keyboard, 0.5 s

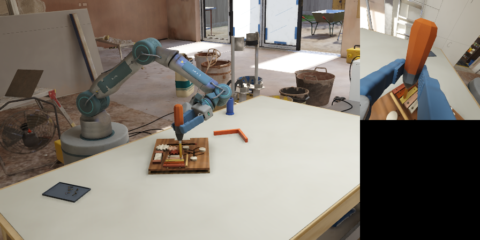R -42 539 1435, -78 33 -54, -57 0 82, 33. Base. Camera 713, -2 34 94, 100 5 0

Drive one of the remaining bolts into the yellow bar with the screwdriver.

> a2 f1 s1 x14
